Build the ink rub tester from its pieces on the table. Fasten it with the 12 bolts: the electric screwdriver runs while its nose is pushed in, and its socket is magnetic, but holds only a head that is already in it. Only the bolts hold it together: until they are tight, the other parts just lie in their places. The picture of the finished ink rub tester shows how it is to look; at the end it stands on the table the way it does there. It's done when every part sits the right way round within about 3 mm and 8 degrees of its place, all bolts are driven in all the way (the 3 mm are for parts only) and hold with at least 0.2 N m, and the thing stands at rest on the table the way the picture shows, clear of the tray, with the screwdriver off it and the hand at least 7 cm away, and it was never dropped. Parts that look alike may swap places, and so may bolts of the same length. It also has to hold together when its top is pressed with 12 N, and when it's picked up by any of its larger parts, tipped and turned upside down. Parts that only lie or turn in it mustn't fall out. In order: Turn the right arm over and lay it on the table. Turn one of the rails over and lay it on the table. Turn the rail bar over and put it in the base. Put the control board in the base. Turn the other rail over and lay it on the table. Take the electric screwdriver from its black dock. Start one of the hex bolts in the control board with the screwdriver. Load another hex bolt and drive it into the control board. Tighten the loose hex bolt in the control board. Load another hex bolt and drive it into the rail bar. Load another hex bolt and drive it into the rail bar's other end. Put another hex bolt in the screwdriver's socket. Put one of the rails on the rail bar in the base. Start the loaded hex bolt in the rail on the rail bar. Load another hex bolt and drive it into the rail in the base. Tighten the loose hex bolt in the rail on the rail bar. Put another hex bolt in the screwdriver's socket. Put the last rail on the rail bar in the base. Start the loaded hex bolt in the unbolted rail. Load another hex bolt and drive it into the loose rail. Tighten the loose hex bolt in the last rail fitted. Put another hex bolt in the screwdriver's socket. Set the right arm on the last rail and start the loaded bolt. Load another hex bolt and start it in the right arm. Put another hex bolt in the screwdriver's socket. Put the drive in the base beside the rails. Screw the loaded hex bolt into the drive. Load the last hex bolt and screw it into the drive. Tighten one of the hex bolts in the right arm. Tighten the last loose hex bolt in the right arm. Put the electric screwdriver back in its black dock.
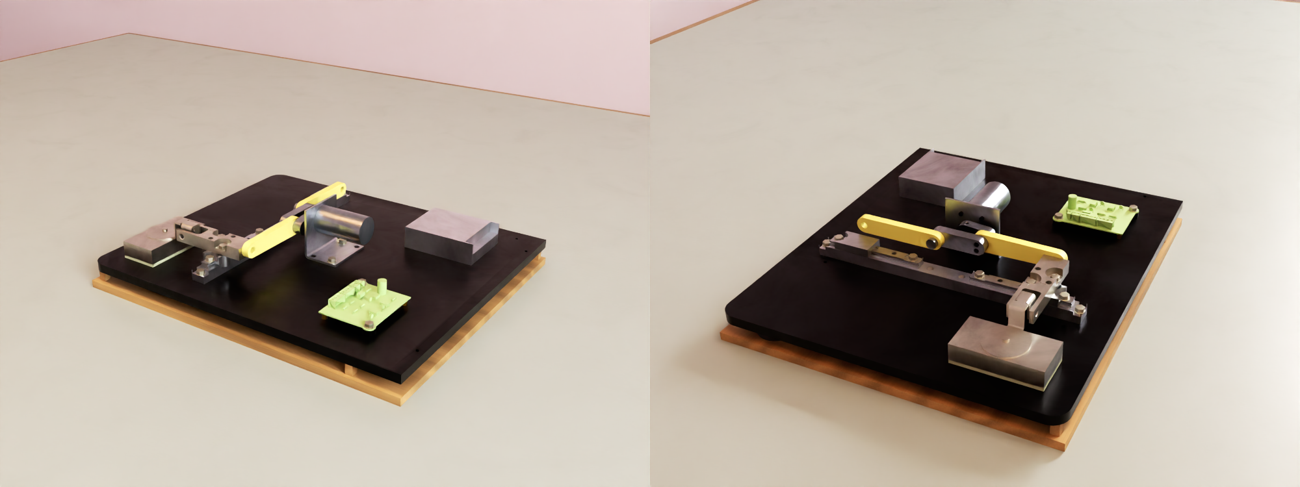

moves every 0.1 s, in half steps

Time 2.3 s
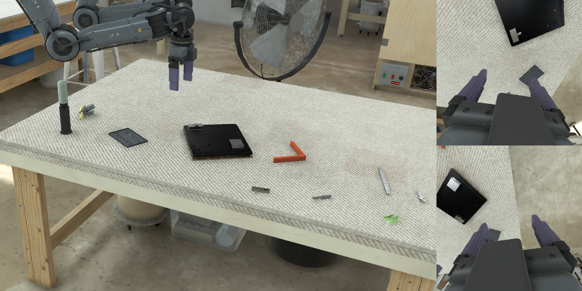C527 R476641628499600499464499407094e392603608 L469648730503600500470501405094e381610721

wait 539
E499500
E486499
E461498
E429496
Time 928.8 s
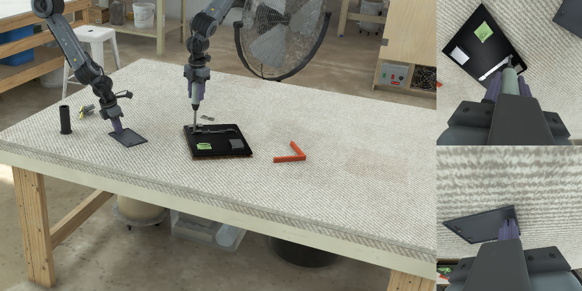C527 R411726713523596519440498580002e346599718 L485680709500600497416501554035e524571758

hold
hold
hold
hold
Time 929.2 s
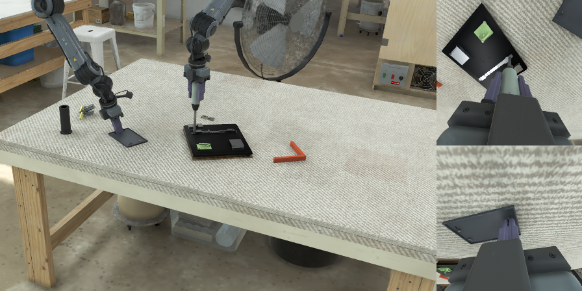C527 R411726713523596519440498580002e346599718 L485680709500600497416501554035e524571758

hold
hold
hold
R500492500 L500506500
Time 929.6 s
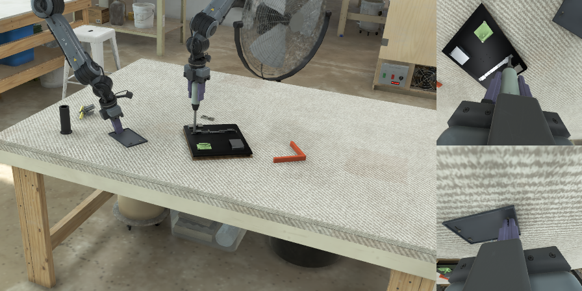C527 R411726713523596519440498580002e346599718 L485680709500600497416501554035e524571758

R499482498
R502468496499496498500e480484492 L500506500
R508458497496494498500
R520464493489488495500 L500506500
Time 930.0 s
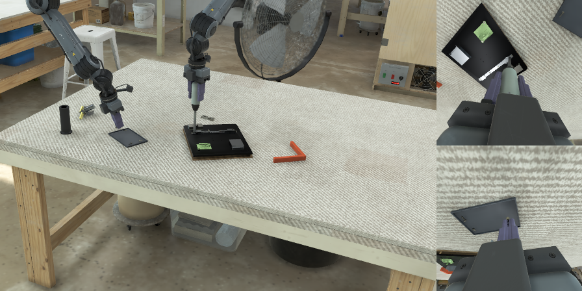C527 R412718712523596517438501578002e342596717 L485680709500600498416501555035e523572758

R532480487484480492500
R540492481481476491500
R545496480479474491500 L500506500
R544498478479472491500e509508479 L500508500
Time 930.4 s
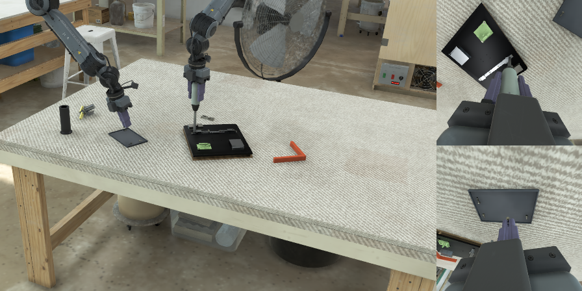C527 R421717708527596508425516564002e342596715 L485680709500600498416501555035e523572758

R542496480479474491500
R542496477479474491500 L501506502
R542496480479474491500
R542494480479474491500
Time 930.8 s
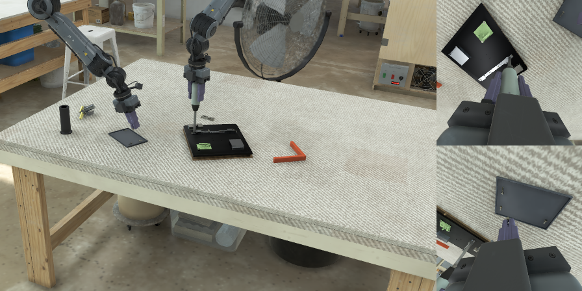C527 R430716703533594498415531543002e345599711 L485681709500600497416501555035e523572758

R543492481479474491500 L500504500
R545490480479474491500
R544490483479474491500e514510475 L501506502
R544492483479472491500 L500508503
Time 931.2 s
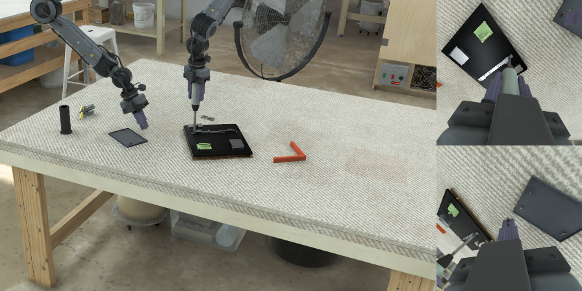C527 R440714699541591491411542519002e348601706 L485681709500600497416501554035e523572758

R545494480479472491500
R545494480479474491500 L498506501
R543494481480474490500
R543494481480474490500
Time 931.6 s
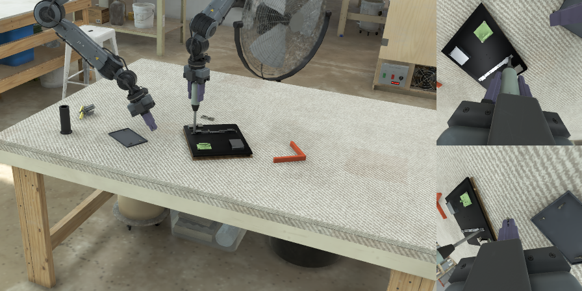C527 R450713694550586486413549493002e352603702 L484681709500600497416502554035e523572758

R543492481479474491500
R542492482479474491500
R540490481479474491500
R542492482479474491500
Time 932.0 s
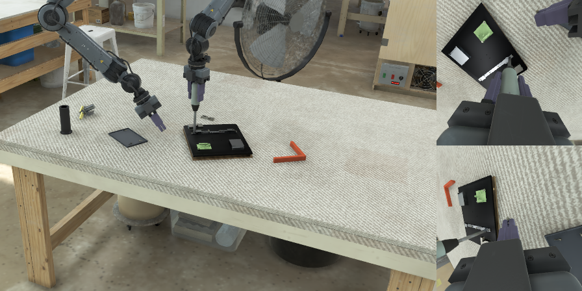C527 R460711689559579483421552468002e356605698 L484681709500600497416502554035e523572758

R541494485480472492500
R542494487479474491500
R543494484479474491500
R544494486480474490500
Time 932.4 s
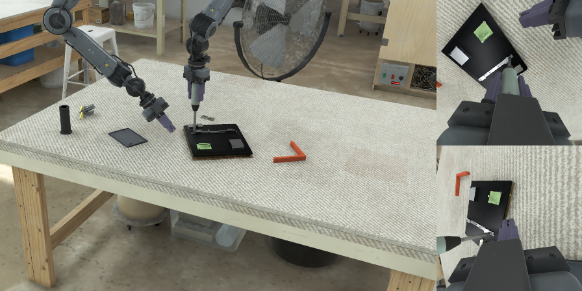C527 R470710686567572484433550444002e362607694 L484681709500600497416502554035e523572758

R544492483481474491500e529504469
R543492484480474492500
R542492482479472491500
R541492485479472491500
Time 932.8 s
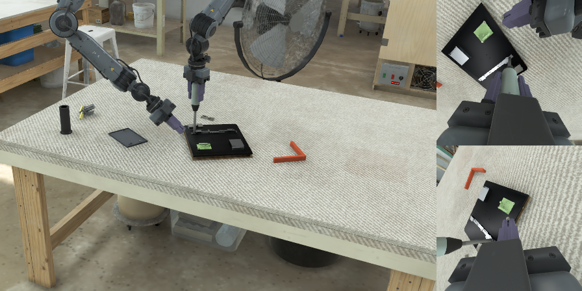C527 R480708682575565488451543425002e369608688 L484681709500600497416502555035e523572758

R543488484479474491500
R544490486480474492500
R541494485480474492500
R543494484479474491500
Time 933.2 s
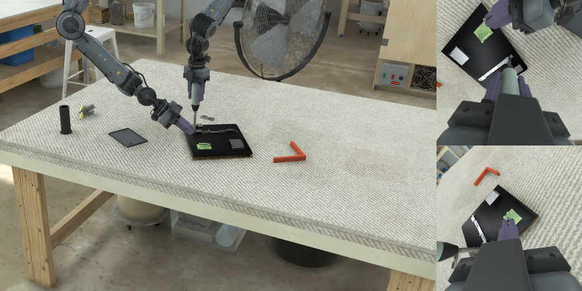C527 R489706678581558493470532410002e376609683 L484681709500600497416502555035e523572758

R544492486480472490500
R541492485480472490500
R538494485479474491500
R539494486480474492500
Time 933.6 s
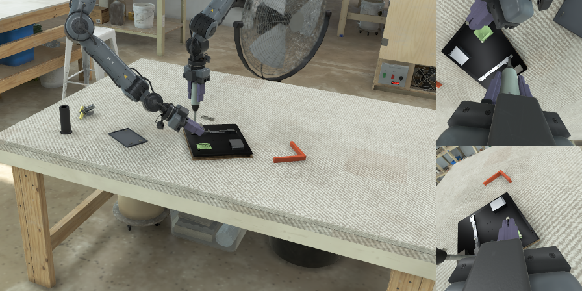C527 R499704675586551502491519402002e384609678 L484681709500600497416502555035e523572758

R542494487480474492500
R541494488480474492500
R537496490481476491500
R527498490486482495500
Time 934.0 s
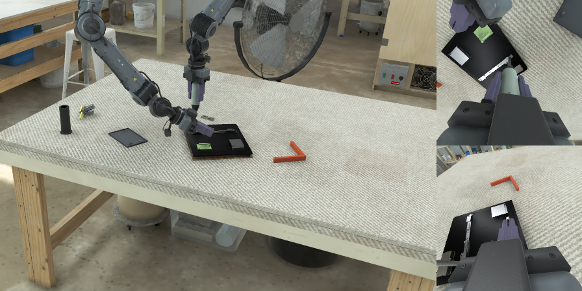C527 R508703672588547511511504401002e395608674 L484681709500600497416502555035e523572758

R517498493490490497500
R508498497496496498500
hold
hold
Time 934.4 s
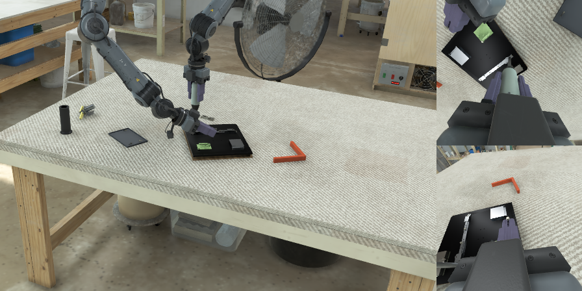C527 R510702671588546513514501401002e398608673 L484681709500600497416502555035e523572758

hold
hold
hold
hold
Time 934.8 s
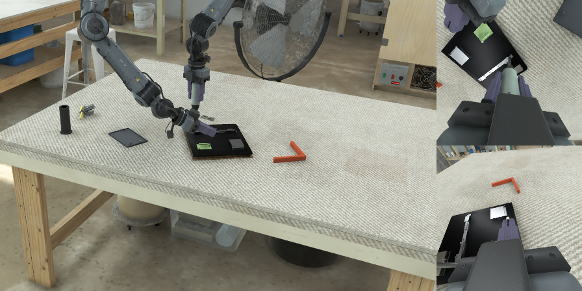C527 R510702671588546513514501401002e398608673 L484681709500600497416502555035e523572758

hold
hold
hold
L501500502
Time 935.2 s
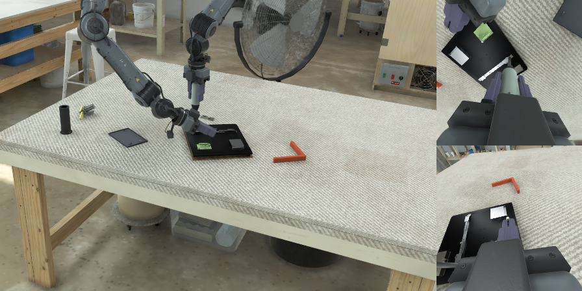C527 R510702671588546513514501401002e398608673 L484681709500600497416502555035e523572758

L500490503
L501484502
L500478500e506482495
L500464497
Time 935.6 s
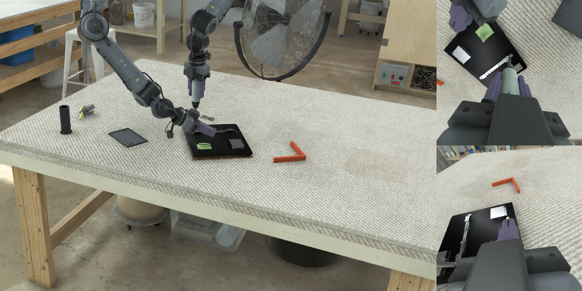C527 R510702671588546513514501401002e398608673 L485677709500600497416502554035e525570758

L499454498
L503456500
L503468500
L500482500
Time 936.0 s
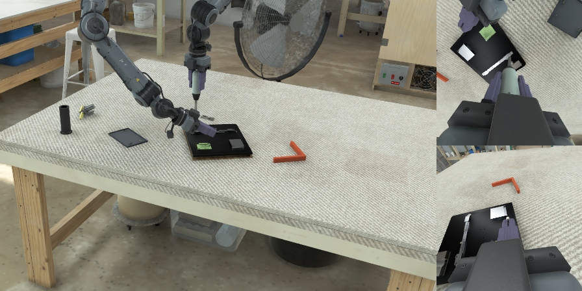C527 R510702671588546513514501401002e398608673 L485669709500600497416502554035e528565758

hold
hold
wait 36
L503498500
L508498501
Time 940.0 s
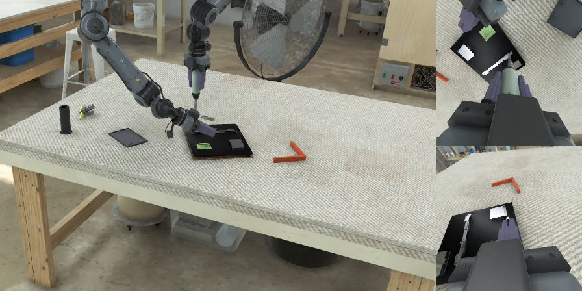C527 R510702671588546513514501401002e398608673 L485668709500600497416502554035e528565758

L518500504
L533502508
L544504510
L550502511
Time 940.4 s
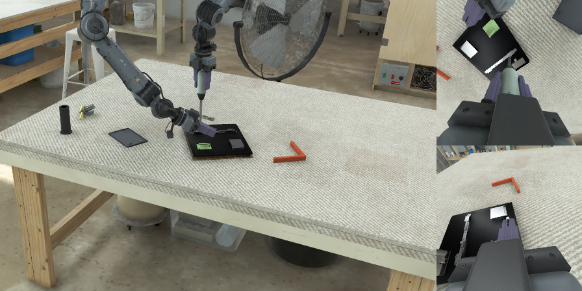C527 R510702671588546513514501401002e398608673 L491669711500600497416502554035e531564761

L546500509
L532500507
L518498502
L507498500
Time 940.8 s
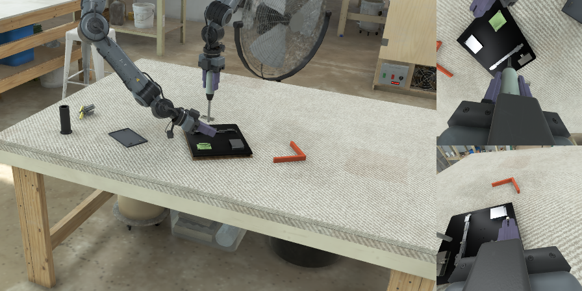C527 R510702671588546513514501401002e398608673 L498670712500600497416502554035e535563765

hold
hold
hold
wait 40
L499508498
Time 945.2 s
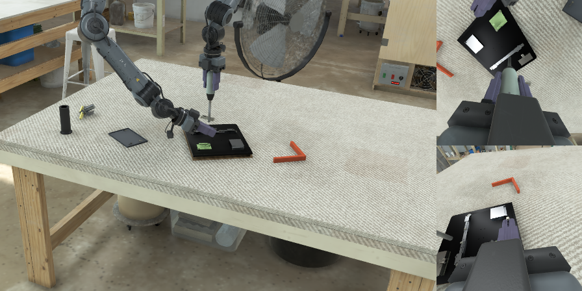C527 R510702671588546513514501401002e398608673 L499670712500600497416502554035e535563765

L499518498
L499528498e491510494
L500532500
L500524500
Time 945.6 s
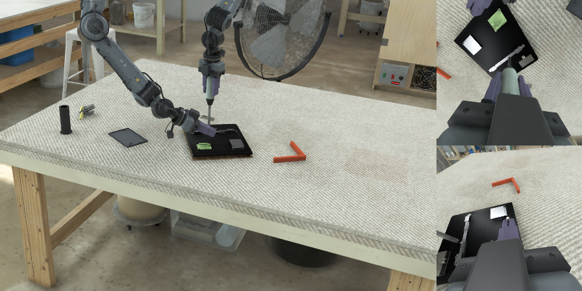C527 R510702671588546513514501401002e398608673 L499676712500600497416502554035e532566764

L501512502
L503504500
hold
hold
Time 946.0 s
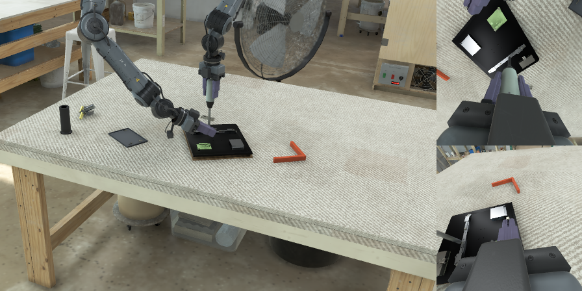C527 R510702671588546513514501401002e398608673 L499678712500600497416502554035e532567764

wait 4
L500500500
L497502500
L497504500
L500504500
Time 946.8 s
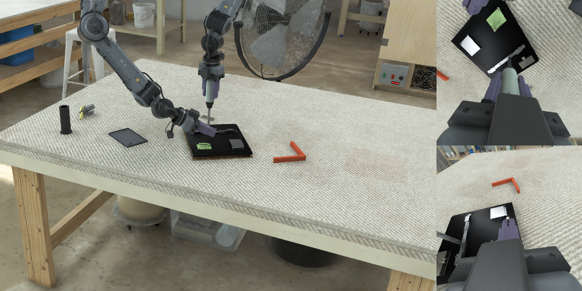C527 R510702671588546513514501401002e398608673 L498678712500600497416502554035e532568764

L502504499
L500506500
L500506500
L500506500
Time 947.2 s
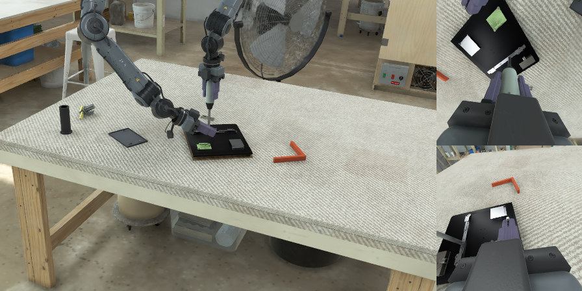C527 R510702671588546513514501401002e398608673 L499679712500600497416502554035e531568763

L500506500
L500506500
L498508501
L500508503
